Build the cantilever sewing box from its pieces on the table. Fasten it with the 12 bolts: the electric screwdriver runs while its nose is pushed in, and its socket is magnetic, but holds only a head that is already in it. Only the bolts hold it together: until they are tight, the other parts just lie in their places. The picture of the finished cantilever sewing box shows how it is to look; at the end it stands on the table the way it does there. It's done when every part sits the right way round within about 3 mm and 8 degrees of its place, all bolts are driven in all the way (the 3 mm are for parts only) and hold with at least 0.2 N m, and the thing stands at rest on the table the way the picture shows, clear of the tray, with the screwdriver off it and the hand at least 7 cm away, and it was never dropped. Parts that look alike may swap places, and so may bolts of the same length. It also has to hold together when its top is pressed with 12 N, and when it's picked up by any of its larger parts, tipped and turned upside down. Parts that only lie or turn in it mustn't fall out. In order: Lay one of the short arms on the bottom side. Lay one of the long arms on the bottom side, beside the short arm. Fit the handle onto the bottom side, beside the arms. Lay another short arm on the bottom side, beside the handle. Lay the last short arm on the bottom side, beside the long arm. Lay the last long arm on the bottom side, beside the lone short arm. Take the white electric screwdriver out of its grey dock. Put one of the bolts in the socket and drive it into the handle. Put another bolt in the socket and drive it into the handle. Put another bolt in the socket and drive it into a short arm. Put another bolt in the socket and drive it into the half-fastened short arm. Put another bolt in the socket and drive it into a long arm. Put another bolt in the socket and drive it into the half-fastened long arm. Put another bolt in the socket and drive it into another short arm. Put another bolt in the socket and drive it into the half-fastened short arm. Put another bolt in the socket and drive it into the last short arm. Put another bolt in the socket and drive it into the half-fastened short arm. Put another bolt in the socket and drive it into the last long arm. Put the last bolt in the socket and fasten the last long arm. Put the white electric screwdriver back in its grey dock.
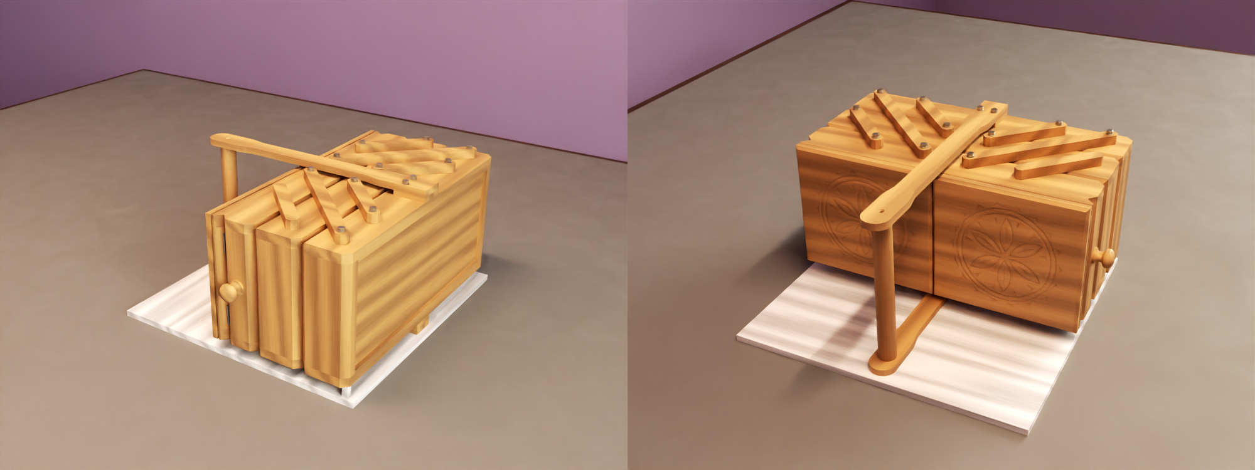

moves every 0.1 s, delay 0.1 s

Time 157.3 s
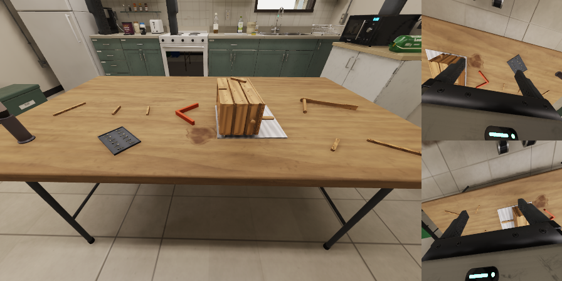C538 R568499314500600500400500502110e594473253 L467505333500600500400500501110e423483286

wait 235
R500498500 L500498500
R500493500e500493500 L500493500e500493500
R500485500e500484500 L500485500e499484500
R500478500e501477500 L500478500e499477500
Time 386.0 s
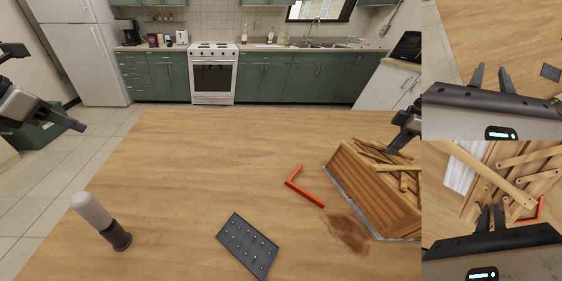C538 R637582340500600500430500428010e618533271 L417552330530582549586500449031e369531243

R500503500500501500500
R499501500
hold
hold
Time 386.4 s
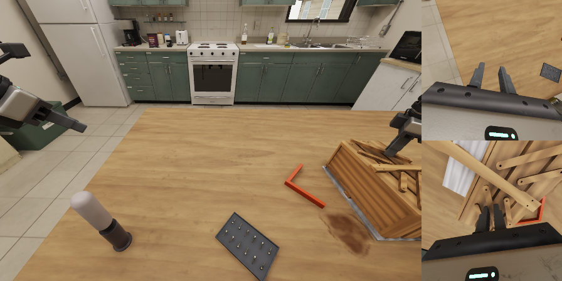C538 R637583340500600500430500429010e618533271 L417552330530582549586500449031e369531243

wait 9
R500501500
R500502500
R500503500
R499504501
R499505501
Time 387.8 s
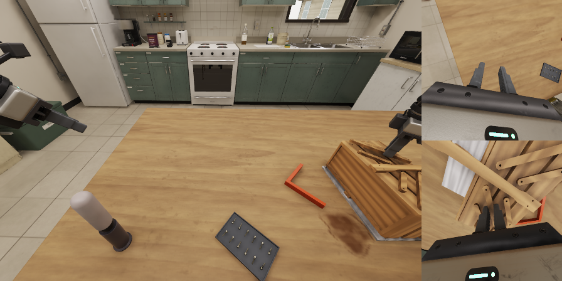C538 R637584340500600500430500429010e618534271 L417552330530582549586500449031e369531243

R500505500e501498499
R500504500
R500502500
R500503500
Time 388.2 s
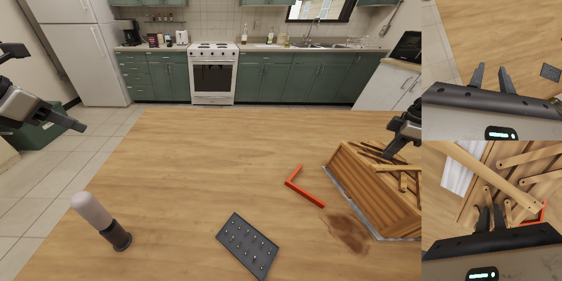C538 R637586340500600500430500429010e618534271 L417552330530582549586500449031e369531243

hold
R500501500
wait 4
R500501500500500500515
R500501500500500500509
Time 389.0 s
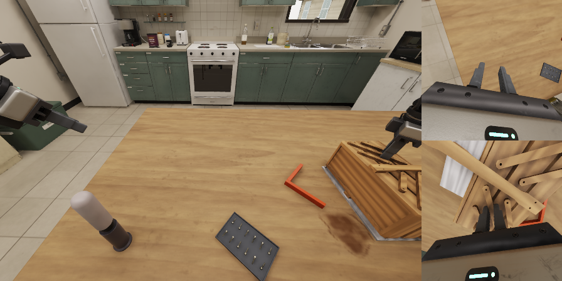C538 R637586340500600500430500429010e618534271 L417552330530582549586500449031e369531243

hold
hold
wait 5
R500496500
R500491500500500500509
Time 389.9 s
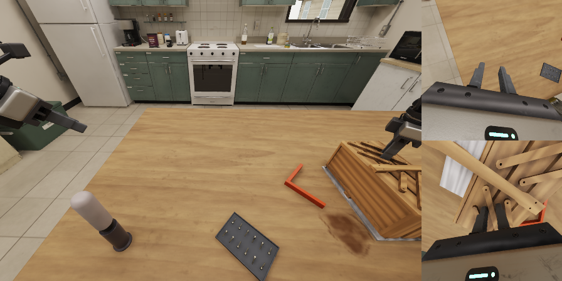C538 R637586340500600500430500429019e618534271 L417552330530582549586500449031e369531243

R499484502
R497479503500500500505
R495478504
R496483504
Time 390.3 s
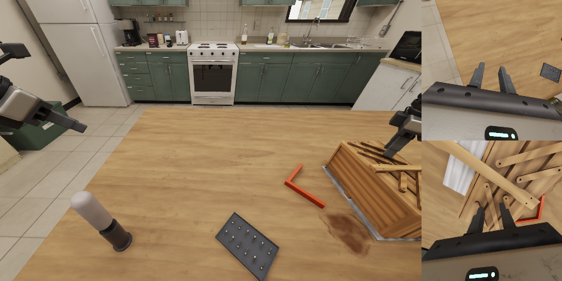C538 R636579341500600500430500429033e617531272 L417552330530582549586500449031e369531243

R497490503
R499496501
hold
hold
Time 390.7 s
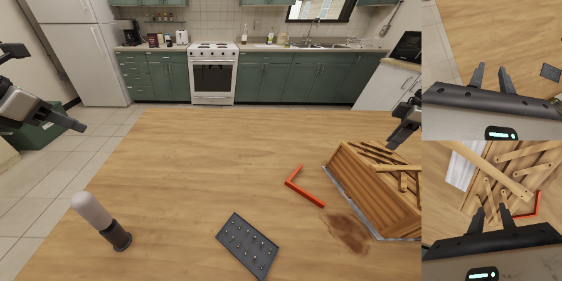C538 R635575342500600500430500429033e616530273 L417552330530582549586500449031e369531243

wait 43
B500500501
R498500502500499500500 L498500499500499500500 B498500506
R494500507500498500500 L494500496500498500500 B496500515
R487499513500497500500 L489500491500497500500 B494500525
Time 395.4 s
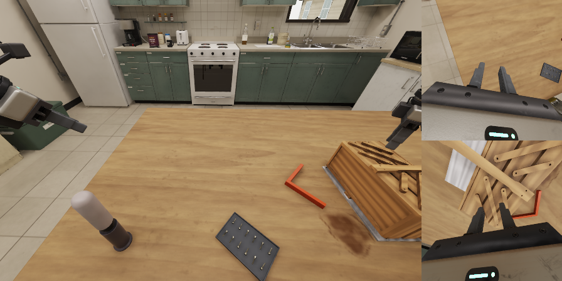C538 R635576342500600500430500428033e615530275 L417552330529582549586500449031e369531240

R483499518500496500500 L485500488500496500500 B491500535
R481500520500496500500 L484500488500496500500 B489500543
R481500519500496500500 L484500487500496500500 B487499551
R482500517500496499500 L485500488500496500500e500502482 B485499559
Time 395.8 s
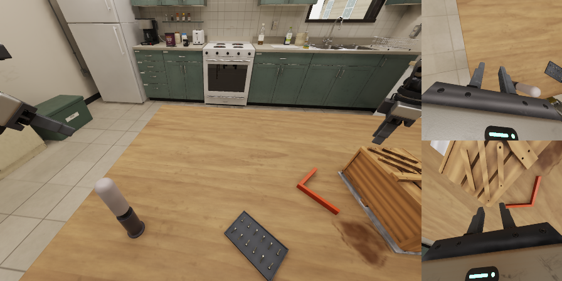C538 R628575350500600500434500425033e608529283 L411552325526582551589500454031e368530230

R483500516500496499500 L487500488500496500500 B483499566
R484499514501497500500 L488500488500497500500 B482499571
R485499513501497500500 L489500490500497500500 B481498575
R488500510500498500500 L491500492 B480498579
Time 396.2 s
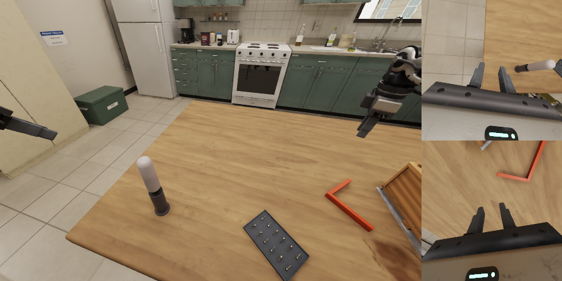C538 R621574356500600500438500421033e602528289 L405551320524582552591500459031e369530222

R490500508500498500500 L493500494500498500500 B480499581
R492500507 L494500495e500503495 B479499583
R495500505500499500500 L496500497500499500500 B479498583
L499499498 B479498582
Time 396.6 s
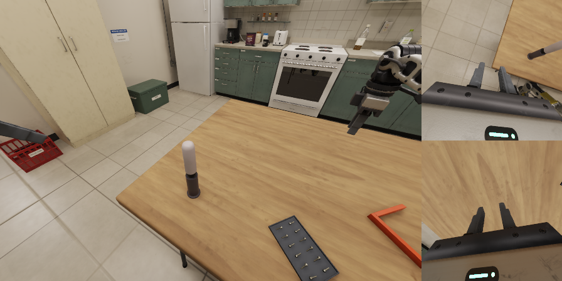C538 R617574360500600500440500420033e598528292 L402551317523582553592500461031e369530218

R502500499 L502500500 B480498579
R504500497 L503500502 B481499575
R506500495501501500500 L504500504500501501500 B483499571
R509501493500502500500 L506500506500502501500 B484499566
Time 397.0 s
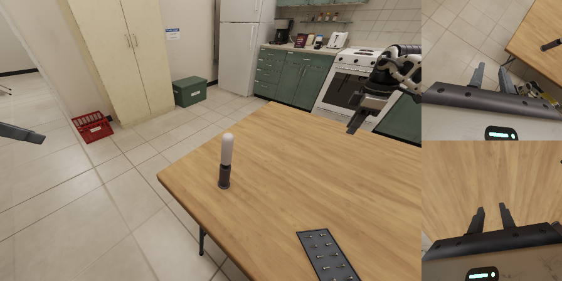C538 R617574359500600500441500420033e600528291 L403551318522582553592500461031e369530220

R511501491500503500500 L508500508500502500500 B485499559
R513500489500503500500 L510500509500503500500 B487499551
R515500486500503500500 L512500510500503500500 B489500543
R517501485500503500500 L513500511499503500500 B491500535
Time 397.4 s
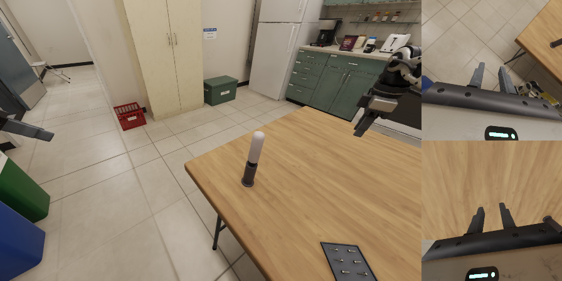C538 R622574355501600500437500422033e606529286 L406551321524582552591500458031e369530228

R518501484500504500500 L514500512500504500500 B493500526
R519500482500504500500 L515500512500504500500 B496500516
R520500480500504500500 L517500513500504500500 B499500507
R518500481500504500500 L516500513500504500500
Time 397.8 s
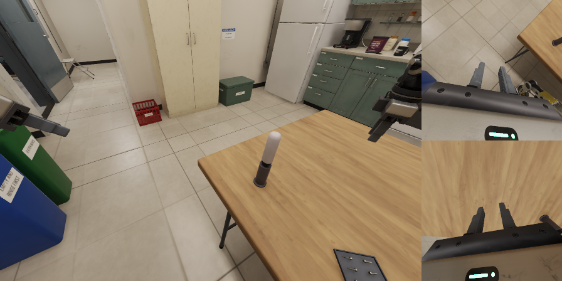C538 R630574348501600500433500426033e613529278 L412551326527582550588500453031e369531238

R514500485500504501500 L513500510500504500500
R509500490 L508500506
R504500495 L504500503
R502500498
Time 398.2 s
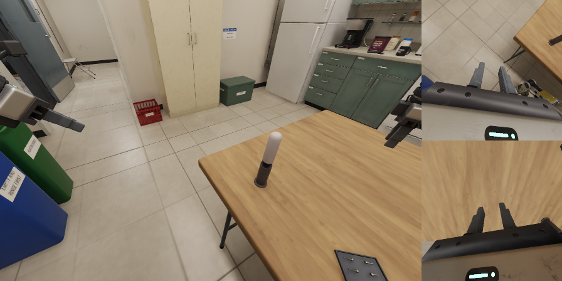C538 R635575342500600500430500429033e616530273 L417551330529582549586500449031e369531243

hold
hold
hold
R499500500
R500500500
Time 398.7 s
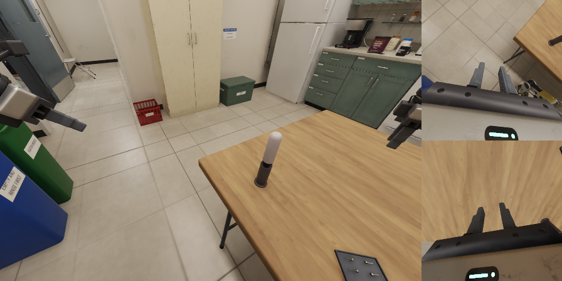C538 R635575342500600500430500429033e616530273 L417551330529582549586500449031e369531243

hold
hold
hold
R499500500500498500500
R497499500500495500505
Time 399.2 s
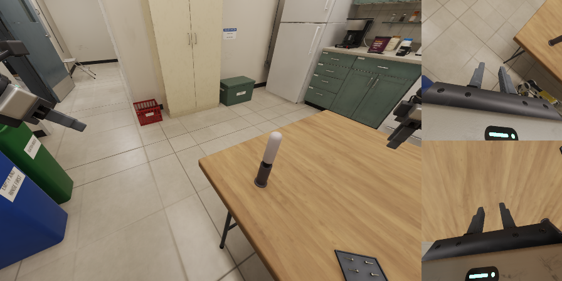C538 R635575342500600500431500428033e616530273 L417551330529582549586500449031e369531243

R492498500500489500500
R487496500500481500500
R482495500501472499500
R477494500501465499503
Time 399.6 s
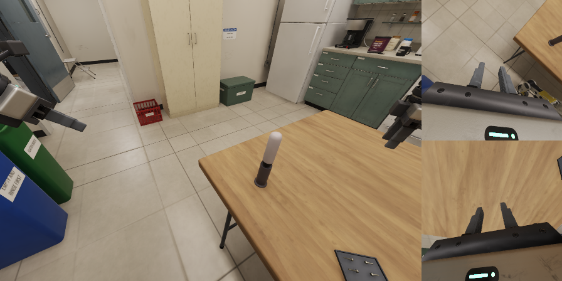C538 R630573342501600500453501412038e617530271 L417551330529582549586500449031e369531243

R474494500500461499500
R472493500500459499504
R471493500500458499500
R471493500500457499504
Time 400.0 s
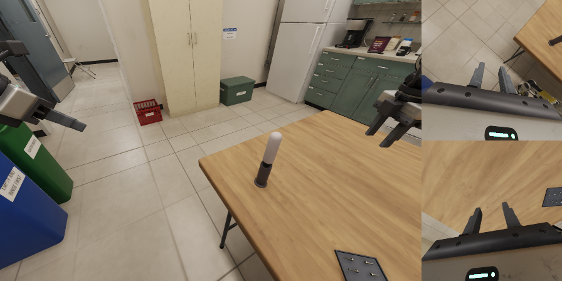C538 R619570342502600502510501401045e618529270 L417551330529582549586500449031e369531243

R471493500500456499500
R470493500500456498503
R470492500500457498500
R470492501499457498504
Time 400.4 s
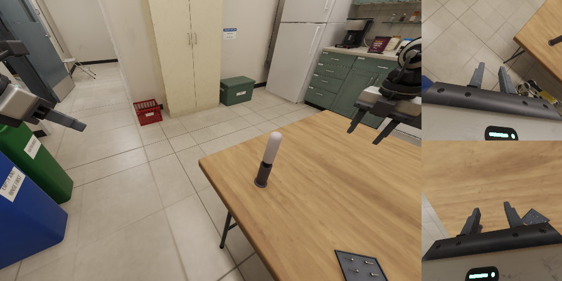C538 R606567342504600503568500427052e618529271 L417551330529582549586500449031e369531243

R471492500499457498500e496494506
R471493500499456498503
R472492499499456498500
R471493499498457498504
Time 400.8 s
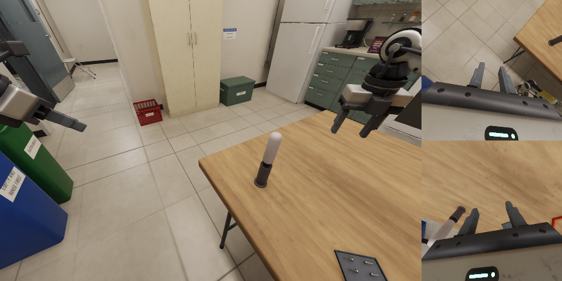C538 R594564342505600504598496483059e616527274 L417551330529582549586500449031e369531243

R471493500499457498500
R471493501499456498503
R471492500498456497500
R471492500498457497503
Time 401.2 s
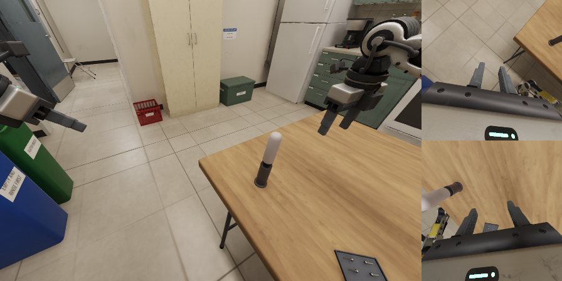C538 R581561341506600505589493546066e612526278 L417551330529582549586500449031e369531243

R471493501498457497500
R471494500498457497500e489493511
R470493500498457497500
R471492500498457497500e488486510
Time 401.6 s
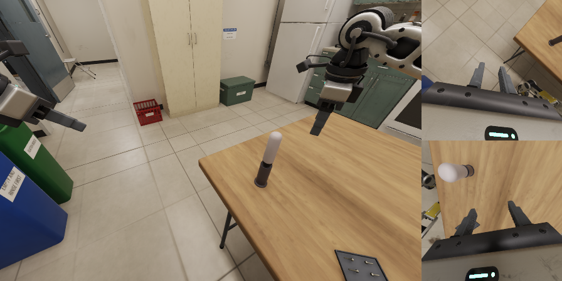C538 R569557341507600506544491589069e607523283 L417551330529582549586500449031e369531243

R471493500498457497500
R471493500498457496500
R471494501498457496500e485487510
R473493501497458496500
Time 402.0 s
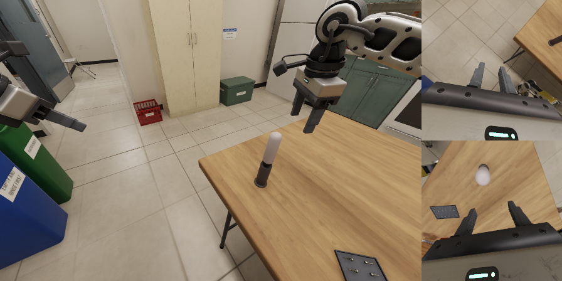C538 R556555342508599508482494598069e601518288 L417551330529582549586500449031e369531243

R475495499497462497500
R478499499498467497500
R483505500498474498500
R488509500499482499500e494500504
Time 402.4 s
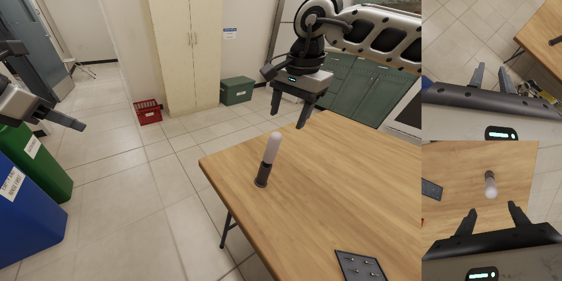C538 R547554341509599508437499578069e596517291 L417551330529582549586500449031e369531243

R494512500499490499500
R498511500
R499507500500499500500
R500504500
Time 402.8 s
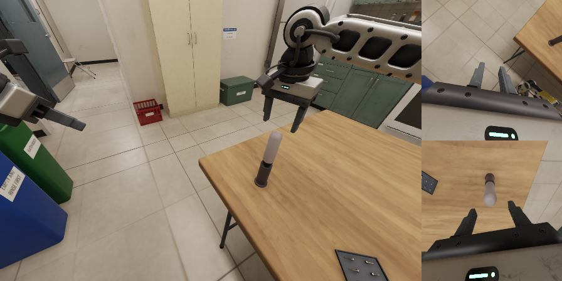C538 R545558341509599508430500571069e595517292 L417551330529582549586500449031e369531243

hold
hold
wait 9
R500501500
R500504500
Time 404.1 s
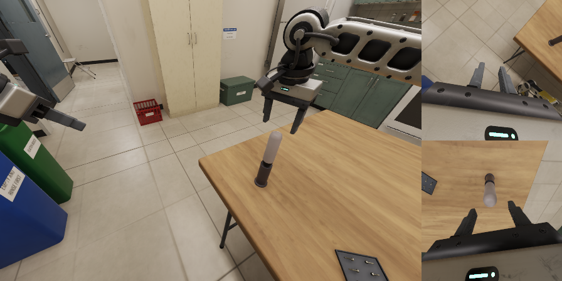C538 R545558341509599509430500572069e596517292 L417551330529582549586500449031e369531243

R500509499
R501515499500500500497
R501520499500500500507
R501524499500500500495
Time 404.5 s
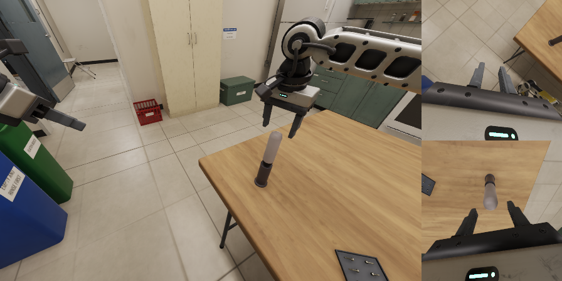C538 R546564341509599509430500572066e597520292 L417551330529582549586500449031e369531243

R500526500
R500526500500500500495
R500525500
R500522500
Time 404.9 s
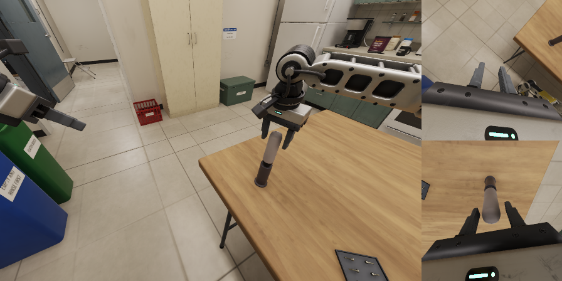C538 R546575341509599509430500572056e598525292 L417551330529582549586500449031e369531243

R500518500
R500514501
R500510500
R500507500500500500503
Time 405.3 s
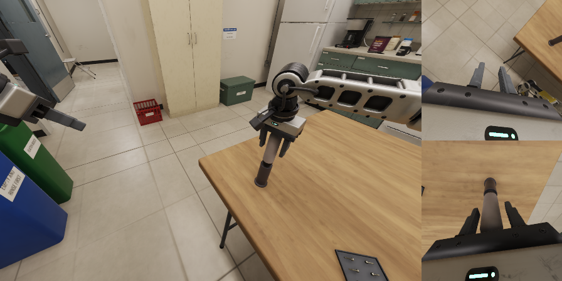C538 R546582341509599509430500572056e598528292 L417551330529582549586500449031e369531243

hold
R501501500500500500495
hold
R500500500500500500460
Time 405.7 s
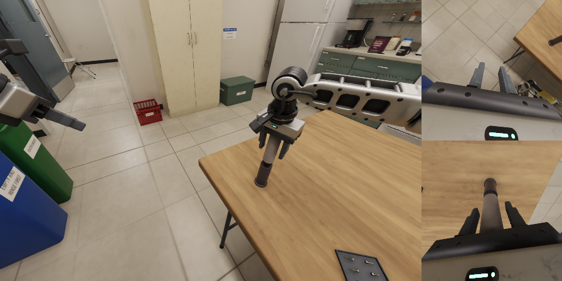C538 R546582341509599509430500572054e598528292 L417551330529582549586500449031e369531243

R499500500500500500460
R499500500500500500490
R499500500500500500490
R499500500500500501490
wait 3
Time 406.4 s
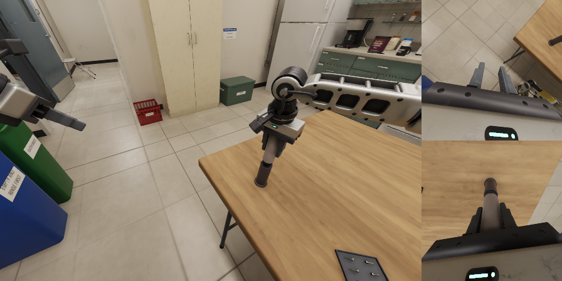C538 R546582341509599509430500572036e598528292 L417551330529582549586500449031e369531243

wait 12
R499499500
R499497500
R499494500
R499487500
R500479500
R500471500
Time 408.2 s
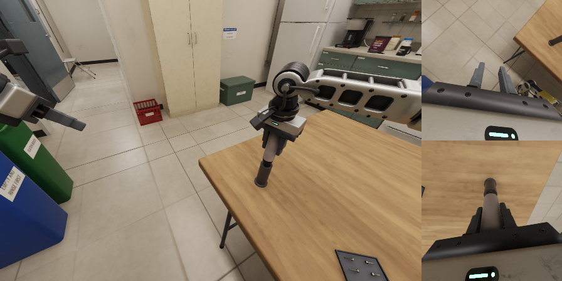C538 R546578341508599509430500572036e598526292 L417551330529582549586500449031e369531243

R500465500
R499460500
R500457499
R498457498e494478499
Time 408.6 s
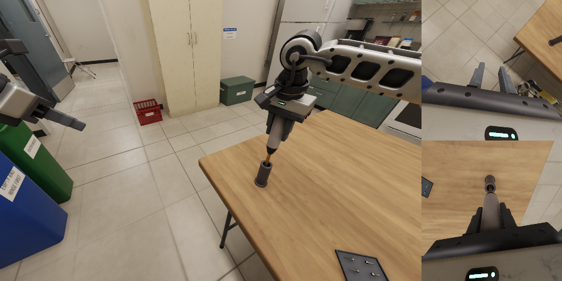C538 R546562341508599508430500572036e597520292 L417551330529582549586500449031e369531243

R495458496e493472498
R490461493e491471498
R485464489e489470497
R480468485e487470496
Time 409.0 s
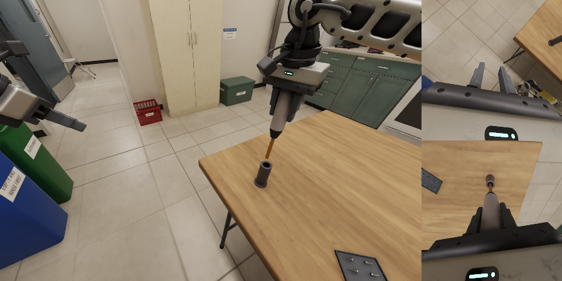C538 R542546338508599508430500572036e593509291 L417551330529582549586500449031e369531243

R475468481e485467494
R473470480
R474472481e482473494
R478476484e483474492
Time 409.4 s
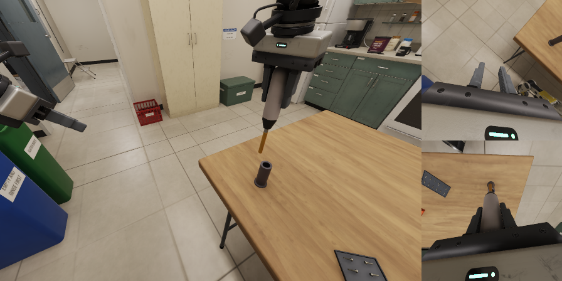C538 R531534330509599508430500572036e586496288 L417551330529582549586500449031e369531243

R483481487
R489487492
R495493496
R498497498
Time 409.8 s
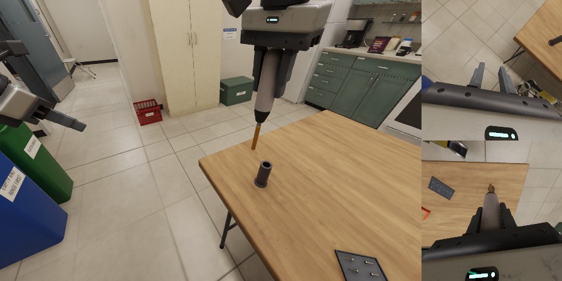C538 R526528326508599509430500572036e583491287 L417551330529582549586500449031e369531243

R499498499
hold
hold
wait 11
R501499499 L501500501 B494500495
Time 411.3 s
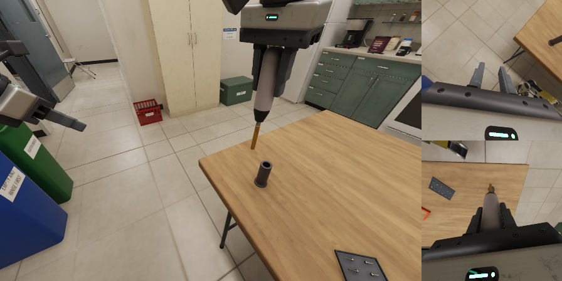C538 R526528326508599509430500572036e582491287 L417551330529582549586500449031e369531243

R505499498500501499500 L505500503500501500500 B484500486
R511498495501503499500 L511499506500503500500 B471501476
R515497494501504500500 L516498508500504500500 B459501466
R516498494500504501500 L518499510500504500500 B449502458
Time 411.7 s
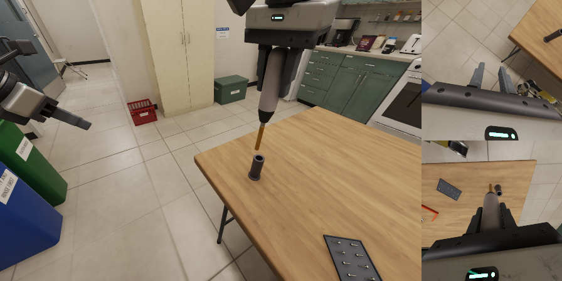C538 R530528325509599509433500574036e586491285 L421551333531582548584499446031e370531248

R516498494500504500500 L518499509501504500500 B442502451
R514498494500504500500 L515500508501504500500 B437503447
R510499495 L511500505 B435503445
R506499497500501500500 L507500503500501500500 B435504445
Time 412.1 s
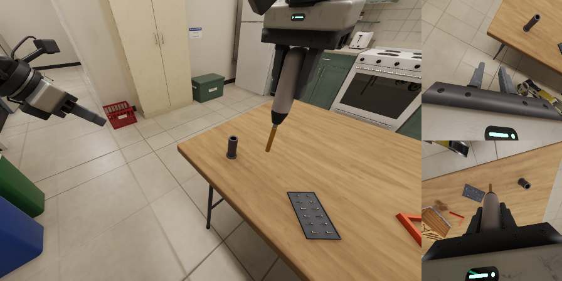C538 R535528323509599508437500577036e590492283 L427551337533582546581500442031e372532255

L503500502500501500500 B438503447
R498498500 L498500500500500500500 B443503452
R494499502 L494500497500499500500 B451502458
R490499504500498500500 L489500495500498500500 B461502466
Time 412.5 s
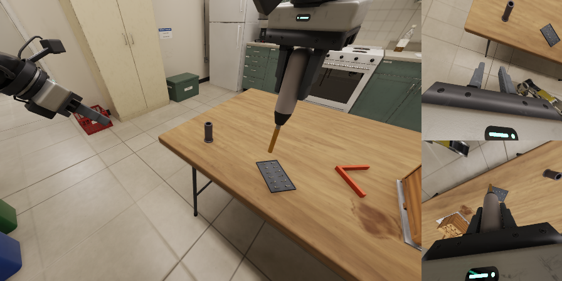C538 R535528323509599508437500577036e590492284 L427551337533582546581500442031e371532255

R486499505500497500500 L485501493500497500500 B472501476
R484500506500496500500e487495505 L483501491500496500500 B484500487
R483500506500495500500 L482501490500496500500 B497500493
R488499505 L487500493500497500500 B510500489
